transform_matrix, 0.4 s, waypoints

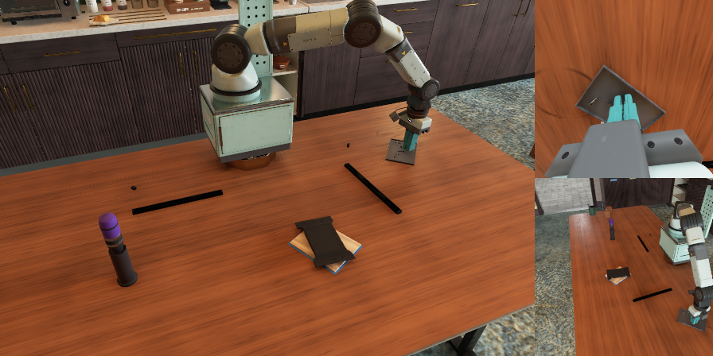R 183 540 784, 0 0 -100, 99 14 1, 6. Camera 1099 -329 1505, -76 28 -59, 35 94 -1
matrix: -0.141 0.990 0.005 0.183 0.990 0.141 0.003 0.540 0.003 0.005 -1.000 0.784; gripper: 0.006

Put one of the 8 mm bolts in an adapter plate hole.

matrix: -0.405 0.914 0.004 0.199 0.914 0.405 0.006 0.522 0.004 0.006 -1.000 0.784; gripper: 0.000
